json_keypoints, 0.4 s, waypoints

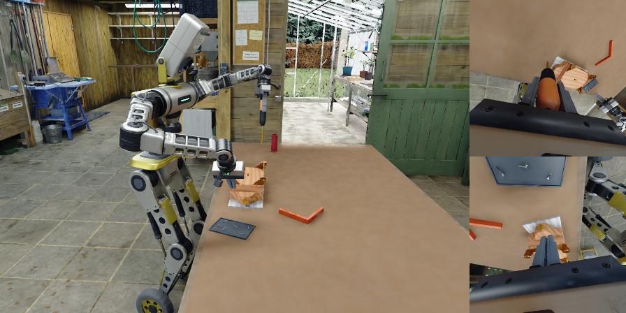R 436 -236 139, -4 54 -84, -98 -18 -7, 2. L 385 334 322, 9 -33 -94, 47 -82 33, 34. Base. Camera 850 -1301 646, -34 88 -32, 93 36 0
{"right": {"points": [441.5, -300.3, 239.6, 446.9, -233.8, 139.3, 425.7, -237.8, 137.8]}, "left": {"points": [374.6, 373.4, 435.2, 397.8, 311.9, 331.2, 372.7, 356.0, 313.5]}, "base": [0.0, 0.0, 0.000]}

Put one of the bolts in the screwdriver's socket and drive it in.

{"right": {"points": [424.0, -283.2, 245.5, 436.6, -207.5, 152.8, 416.6, -206.9, 152.7]}, "left": {"points": [382.9, 284.2, 429.1, 400.0, 213.5, 331.2, 386.2, 250.2, 311.9]}}
